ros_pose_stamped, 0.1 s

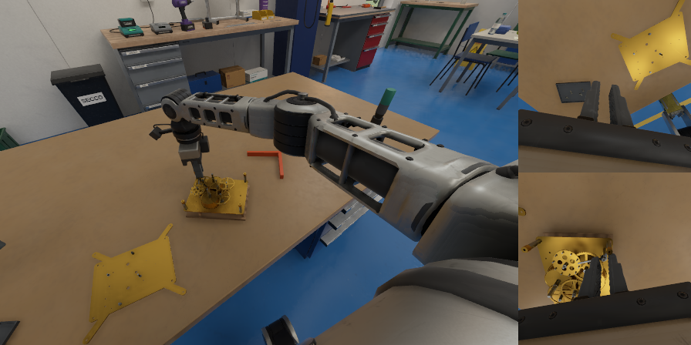R 572 -45 77, -2 1 -100, 97 -24 -2, 12. L 420 303 194, 0 0 -100, -63 -78 0, 15. Base. Head -25 45. Camera 114 -34 492, 64 -30 -71, -42 -91 0
right_pose: {position: {x: 0.5720, y: -0.0454, z: 0.0772}, orientation: {x: -0.788, y: -0.615, z: 0.005, w: 0.007}}
right_gripper: {position: 0.0122}
left_pose: {position: {x: 0.4198, y: 0.3034, z: 0.1940}, orientation: {x: -0.943, y: 0.333, z: 0.001, w: 0.002}}
left_gripper: {position: 0.0152}
base: {forward: 0.0000, left: 0.0000, turn_left: 0.000}
head: {pan: -0.431, tilt: 0.786}

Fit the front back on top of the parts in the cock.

right_pose: {position: {x: 0.5727, y: -0.0452, z: 0.0802}, orientation: {x: -0.788, y: -0.615, z: 0.005, w: 0.007}}
base: {forward: 0.0002, left: 0.0002, turn_left: 0.000}
head: {pan: -0.429, tilt: 0.785}
